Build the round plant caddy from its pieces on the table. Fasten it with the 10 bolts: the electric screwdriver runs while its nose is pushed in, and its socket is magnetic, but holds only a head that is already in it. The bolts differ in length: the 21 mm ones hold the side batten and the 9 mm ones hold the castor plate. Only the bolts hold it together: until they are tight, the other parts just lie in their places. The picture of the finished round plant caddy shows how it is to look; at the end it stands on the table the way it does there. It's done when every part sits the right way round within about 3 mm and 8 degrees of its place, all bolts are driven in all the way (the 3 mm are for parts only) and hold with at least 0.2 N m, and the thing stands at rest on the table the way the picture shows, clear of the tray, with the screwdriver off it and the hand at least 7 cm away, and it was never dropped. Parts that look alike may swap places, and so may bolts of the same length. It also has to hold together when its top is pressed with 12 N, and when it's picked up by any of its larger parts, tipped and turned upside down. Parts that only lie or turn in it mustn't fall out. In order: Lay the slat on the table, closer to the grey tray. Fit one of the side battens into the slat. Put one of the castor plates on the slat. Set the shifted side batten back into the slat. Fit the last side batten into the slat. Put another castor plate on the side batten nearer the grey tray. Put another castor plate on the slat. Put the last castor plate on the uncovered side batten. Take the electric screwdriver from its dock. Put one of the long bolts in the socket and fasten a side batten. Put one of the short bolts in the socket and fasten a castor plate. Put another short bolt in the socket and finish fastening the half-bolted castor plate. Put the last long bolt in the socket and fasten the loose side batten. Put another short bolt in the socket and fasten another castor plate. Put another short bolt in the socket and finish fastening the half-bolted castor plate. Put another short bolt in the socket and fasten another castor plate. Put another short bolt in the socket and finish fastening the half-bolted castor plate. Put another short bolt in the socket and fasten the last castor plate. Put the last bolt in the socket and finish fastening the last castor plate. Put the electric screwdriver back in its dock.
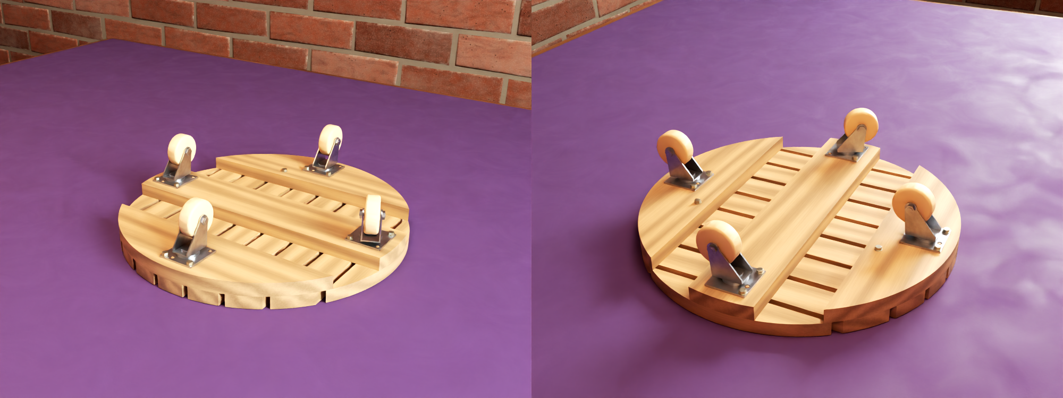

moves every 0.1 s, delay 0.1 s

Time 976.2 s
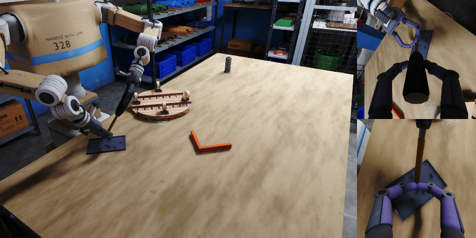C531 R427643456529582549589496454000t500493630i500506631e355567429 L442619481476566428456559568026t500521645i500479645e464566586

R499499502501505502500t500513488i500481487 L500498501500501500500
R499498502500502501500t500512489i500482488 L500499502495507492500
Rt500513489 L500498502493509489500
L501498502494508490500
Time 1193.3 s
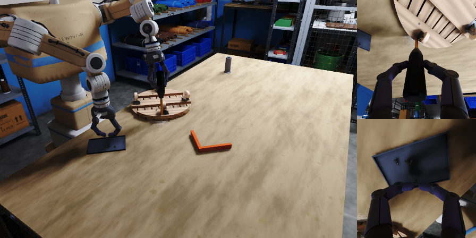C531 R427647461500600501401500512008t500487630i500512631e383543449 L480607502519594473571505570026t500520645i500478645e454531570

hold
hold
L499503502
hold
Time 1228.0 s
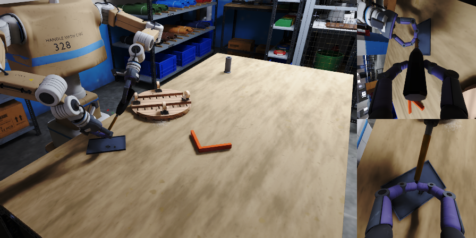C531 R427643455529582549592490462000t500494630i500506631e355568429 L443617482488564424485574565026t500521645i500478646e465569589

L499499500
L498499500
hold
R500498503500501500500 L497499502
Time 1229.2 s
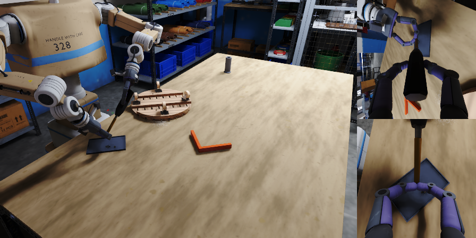C531 R426643456529582550586500450000t500494630i500506631e354569429 L442618482489565425483573566026t500521645i500478646e464570588

L500498501496506493500
hold
hold
hold
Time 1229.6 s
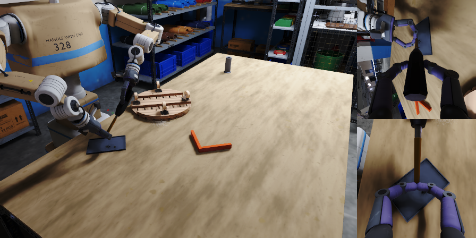C531 R426643456529582550586501449000t500494630i500506631e354569430 L443618482488561422496579562026t500521645i500478646e464571590

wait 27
Rt500509494i500483488
Rt500499500i500499500
Rt500498500i500502500
Rt500497500i500503500
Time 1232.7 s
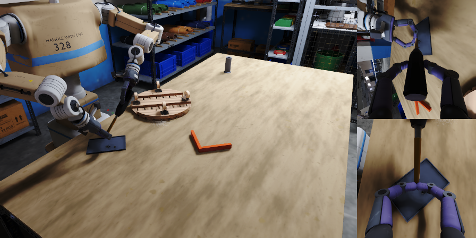C531 R426643456529582550586501449000t500493630i500506631e354569430 L443618482488561422496579562026t500521645i500478646e464571590

hold
R499499502i500502500
Rt500498500i500502500
Ri500502500
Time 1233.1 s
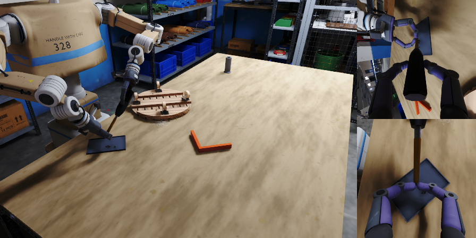C531 R426643456529582550586501449002t500490630i500509631e354569430 L443618482488561422496578562026t500521645i500478646e464571590

R499498502t500497500i500503500
R499497501t500498500
R499496500
R499496500
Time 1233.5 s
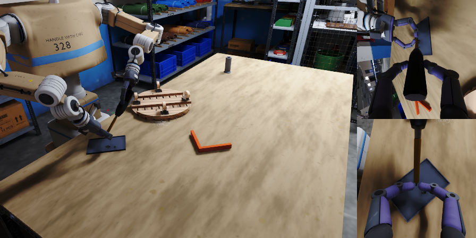C531 R426643456529582550586501449008t500487630i500512631e354569430 L443618482488561422496578562026t500521645i500478646e464571590

R498495500499499500500 L500497503
R498494499498496500500 L501496504
R499494499496492501500 L503493508e504494505
R500495499495486502500 L506490513
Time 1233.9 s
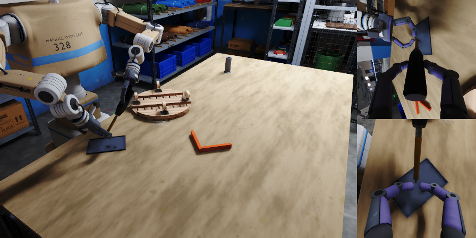C531 R426642455527583549588500453008t500487630i500512631e355567429 L443617483488561422496578562026t500521645i500478646e465571591

R502495500493480502500e539478517 L510486519
R503495501490475503500 L512481524502500499500
R503496501488470502500e549472532 L514478531505500497500
R503497500488468501500 L516477538507499496500
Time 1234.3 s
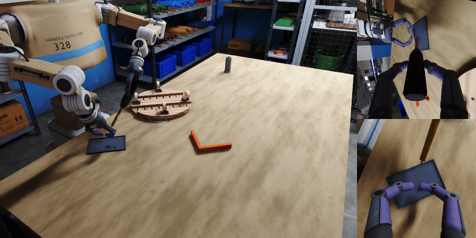C531 R426641454508589545599499484008t500487630i500512631e369559436 L448611491489563423497577564026t500521645i500478646e468566597

R503496499488467500500 L516476542509499495500
R503497501488466499500 L516476544512499494500e506464519
R501498502489465497500 L516478545514499493500
R500499502491466496500 L515482544515499492500
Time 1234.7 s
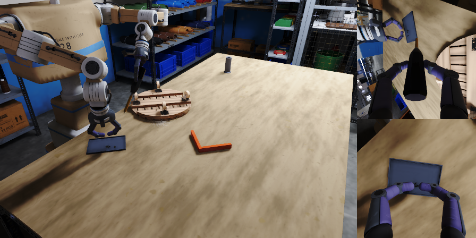C531 R428640452490595529594499535008t500487630i500512631e385552451 L455603510496574433502567574026t500521645i500478646e471553607

R500499501492466496500 L515483543515499492500
R501500501493466496500 L515486543516499492500e496461509
R501500501495465495500e505496509 L517488544517499491500e492453509
R500500500496465495500 L517491545517499491500e489455509
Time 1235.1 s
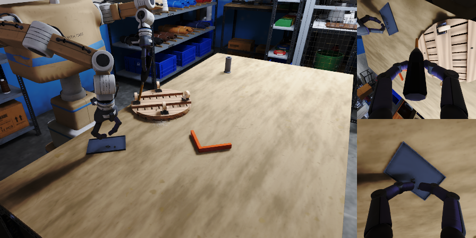C531 R430640451486598511563500577008t500487630i500512631e389547457 L462597529507587451508548587026t500521645i500478646e471538613

R500501500497465495500e499499499 L518494547517498491500e487459508
R501499500498466495500 L518495544517498491500e486463504
R500501500499465495500e497500496 L517499543517498491500e486468500
R500501498499465495500 L514502537515499492500e487475498
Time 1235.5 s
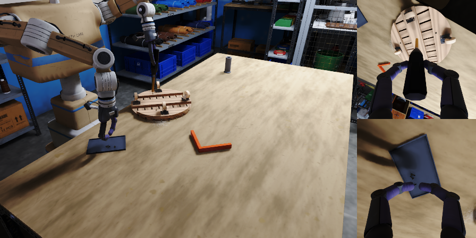C531 R432641450490600501514500599008t500487630i500512631e388545456 L471596550520595475511524597026t500521645i500478646e465520618

R501501498500465496500e497501496 L511504531512499494500e491483496
R501500498501465497500 L507507524509499495500
R501501499501465497500e499503498 L504508516507499496500
R501502499501465498500 L501507509e501503493
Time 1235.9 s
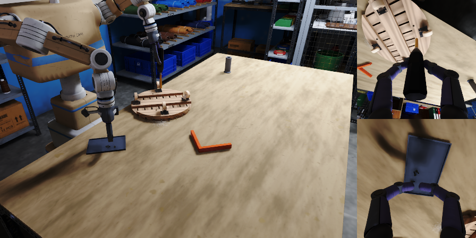C531 R433642450496600498461500592008t500487630i500512631e386544453 L476599563528595490510507599026t500521645i500478646e462513618

R501502498501464498500 L499504504502500499500
R500503499501464498500e499506499 L498503503
R502500498500465498500 L498498500e500501498
R500503499500465499500
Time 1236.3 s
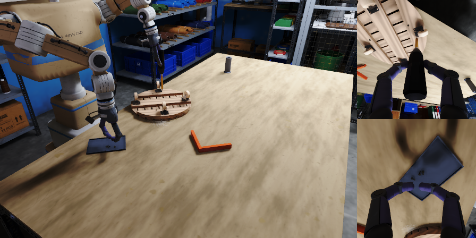C531 R435643450500600499419500559008t500487630i500512631e385545452 L476601565530595493510504599026t500521645i500478646e463513617

R501503500501464500500e503507503
R503500499501464500500
R501503499500466500500e504508505
R501502498500467499500 Le502497497
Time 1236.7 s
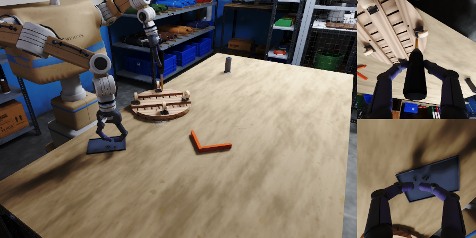C531 R436645450500600500400500509008t500487630i500512631e386547452 L476602565530595493510504599026t500521645i500478646e462515617

R500503499500470499500e503508505
R500501499500474500500
R499502499500481500500e503508503
R499501500500487500500
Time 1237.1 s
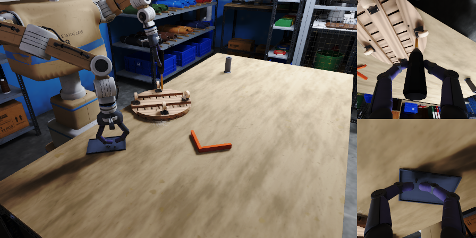C531 R437646450500600500406500467008t500487630i500512631e387549454 L476602565530595493510504599026t500521645i500478646e463513616

R498499500500493500500
hold
R498499500
hold
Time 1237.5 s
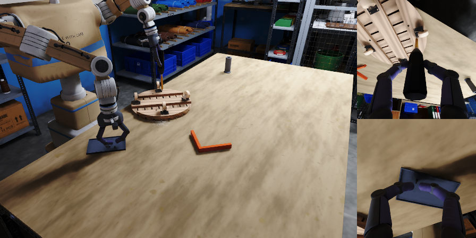C531 R437647450500600500409500458008t500487630i500512631e387549454 L476602565530595493510504599026t500521645i500478646e462514617

hold
hold
hold
hold
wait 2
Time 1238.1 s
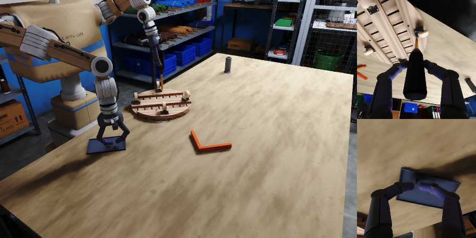C531 R437647450500600500409500458008t500487630i500512631e387549454 L476602565530595493510504599026t500521645i500478646e462514617

hold
hold
hold
hold
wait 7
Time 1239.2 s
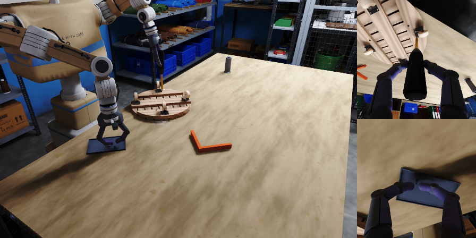C531 R437647449500600500409500459008t500487630i500512631e387549454 L476602565530595493510504599026t500521645i500478646e462514617

hold
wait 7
L498498500
L496499501
L495500501
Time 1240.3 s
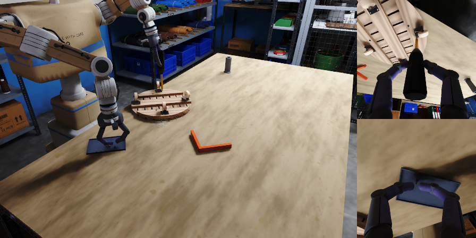C531 R437647449500600500409500459008t500487630i500512631e387549454 L476602565530595493510504599026t500521645i500478646e462514617

L496499500
L497499500
L498500500
L499500500
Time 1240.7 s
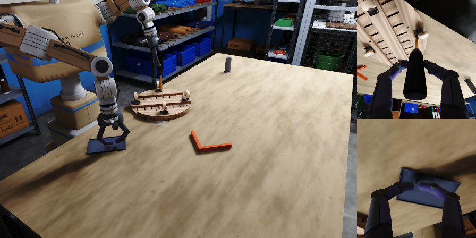C531 R437647449500600500409500459008t500487630i500512631e387549454 L475603565530595493510504599026t500521645i500478646e463514617

L499500500
L499500500
L499500500
hold
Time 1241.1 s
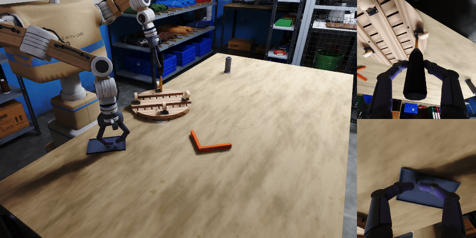C531 R437647449500600500409500458008t500487630i500512631e387549454 L475604565530595493510504599026t500521645i500478646e463515616

hold
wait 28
L498498501
L498499501
hold
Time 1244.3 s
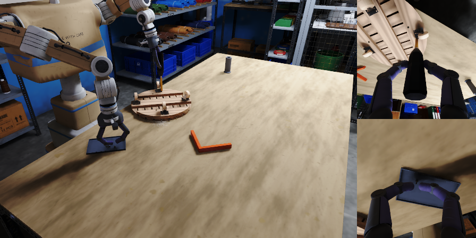C531 R437647449500600500409500458008t500487630i500512631e387549454 L475604565530595493510504599026t500521645i500478646e463515616

L499499500
L499499500
hold
L498500501
hold
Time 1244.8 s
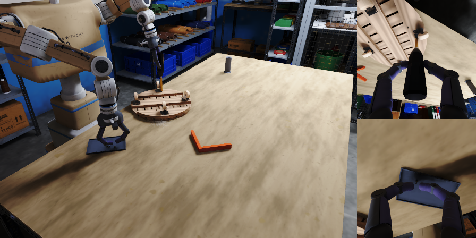C531 R437647449500600500409500459008t500487630i500512631e387549454 L475605565530595493510504599026t500520645i500478646e463516616

hold
L499499500
Li500545472
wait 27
L499498500
L499497500
L498496500
L498496500
hold
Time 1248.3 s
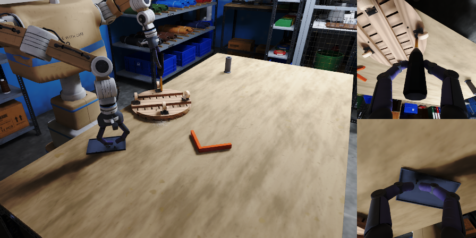C531 R437647449500600500409500458008t500487630i500512631e387550454 L475605565529595493510504599026t500520645i500478646e463516616

L499498500
L499499500
L498500500
hold
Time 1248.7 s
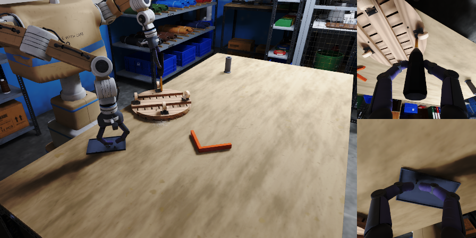C531 R437647449500600500409500459008t500487630i500512631e387549454 L475605565530595493510504599026t500520645i500478646e463516616

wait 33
L499497500
L499496499
Lt500468483
hold
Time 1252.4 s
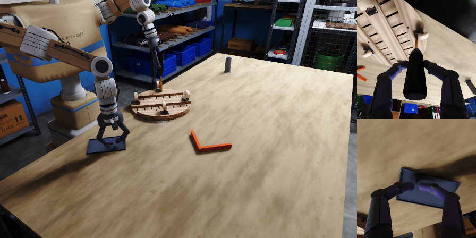C531 R437647449500600500409500458008t500487630i500512631e387550454 L475605565529595493510504599026t500520645i500478646e463516616

hold
L499499500
L499500500
hold
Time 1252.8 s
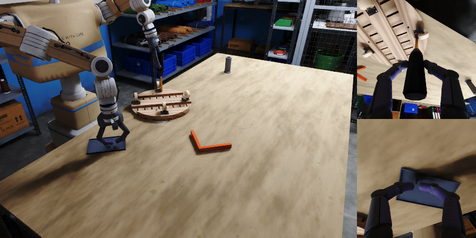C531 R437647449500600500409500459008t500487630i500512631e387549454 L475605565530595493510504599026t500520645i500478646e463516616

hold
hold
L499499500
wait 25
L498500501
L498501501
L499502500
L499502500
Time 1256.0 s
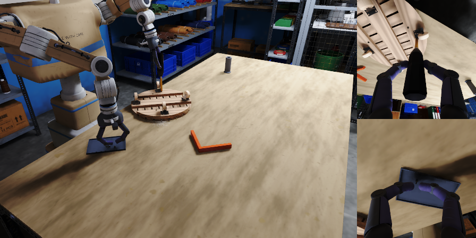C531 R437647449500600500409500459008t500487630i500512631e387550454 L475605565530595493510504599026t500520645i500478645e463516616

hold
L499502501t500469484
hold
hold
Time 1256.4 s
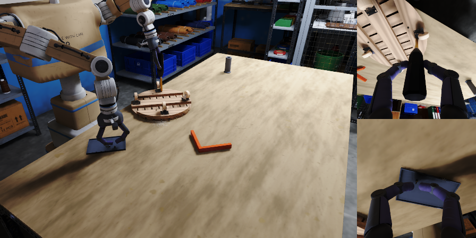C531 R437647449500600500409500459008t500487630i500512631e387550454 L475606565530595493510504599026t500520645i500478645e464516616

hold
hold
hold
Le508516500
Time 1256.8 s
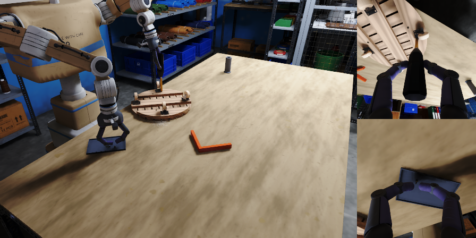C531 R437647449500600500409500459008t500487630i500512631e387550454 L475606565530595493510504599026t500520645i500478645e464517616

L498501500
L499502501
hold
hold
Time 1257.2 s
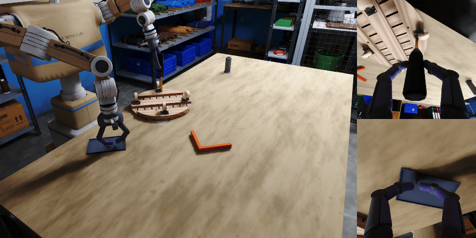C531 R437647449500600500409500459008t500487630i500512631e387550454 L475606565530595493510504599026t500520645i500478645e466520616

hold
L499502500
hold
hold
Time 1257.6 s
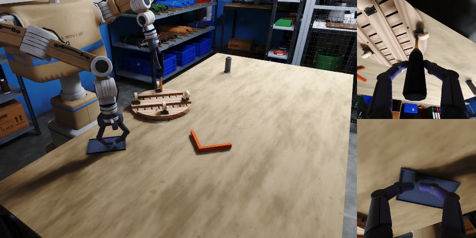C531 R437647449500600500409500459008t500487630i500512631e387549454 L475606565530595493510504599026t500520645i500478645e466520616

hold
hold
hold
L498502500
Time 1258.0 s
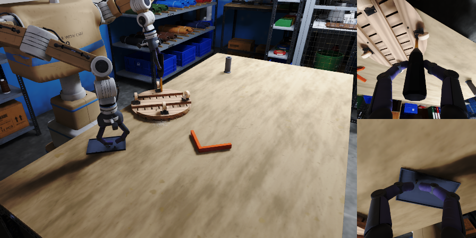C531 R437647449500600500409500459008t500487630i500512631e387549454 L475606565530595493510504599026t500520645i500478645e466520616

hold
L499501501
Rt500499500i500501500
R498500500
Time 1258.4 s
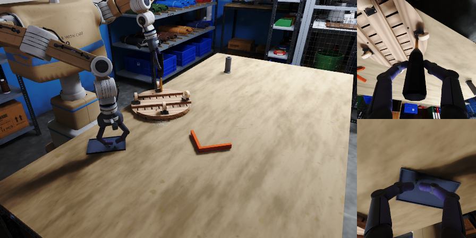C531 R437647449500600500409500459008t500487630i500512631e387549454 L475607565530595493510504599026t500520645i500478645e466520616

R498502500500499500500t500498500i500502500 L499502500i500545473
R498505500500498500500t500498500
R498507501500498499500
R499507501500498499500
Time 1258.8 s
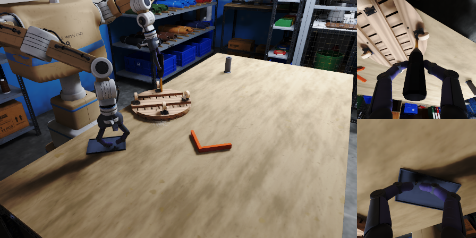C531 R437648449500600501410500457012t500485630i500514631e387551454 L475607565530595493510504599026t500520645i500478645e466521616

R498506501
R498504501
R499501500 L498502500
hold
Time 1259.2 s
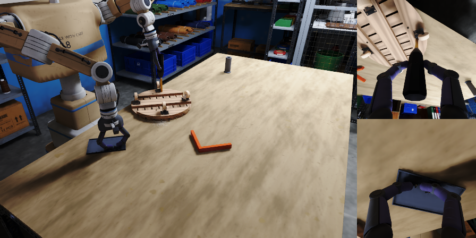C531 R437652450501600501410501456013t500485630i500514631e387553455 L475607565530595493510504599026t500520645i500478645e466521616

R498499501
R498499501
hold
Ri500501500
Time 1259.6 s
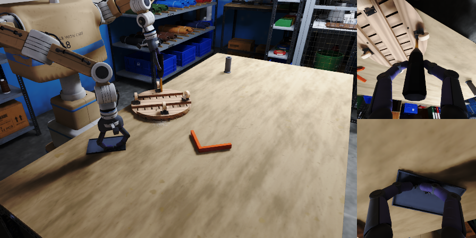C531 R437652449501600501410501456013t500485630i500514631e387553455 L475607565530595493510504599026t500520645i500478645e466521616

Rt500502500i500499500
Rt500506500i500495500
Rt500505500
Rt500504500i500495500
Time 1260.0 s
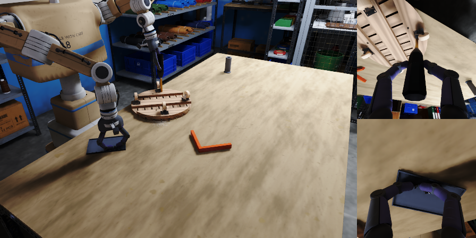C531 R437652449501600501410501456009t500487630i500513631e387553455 L475607565530595493510504599026t500520645i500478645e466521616

Rt500503500i500495500
Rt500499499i500499499
Rt500501498i500497497
Ri500496497
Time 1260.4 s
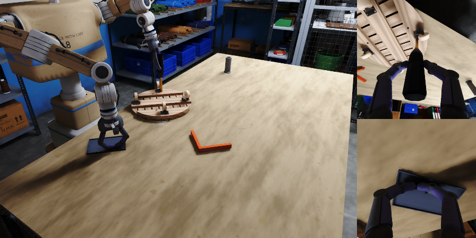C531 R437652449501600501410501456002t500490630i500509631e387553455 L475607565530595493510504599026t500520645i500478645e466521616

Rt500503499
hold
R500498501
R501498501
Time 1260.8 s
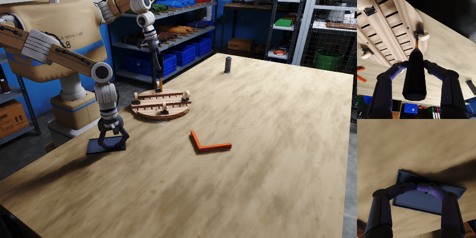C531 R437652449501600501410501456001t500491629i500508630e387553455 L475607565530595493510504599026t500520645i500478645e466521616

R502498502i500496498
R504498502
R503498501
R501498501i500495498
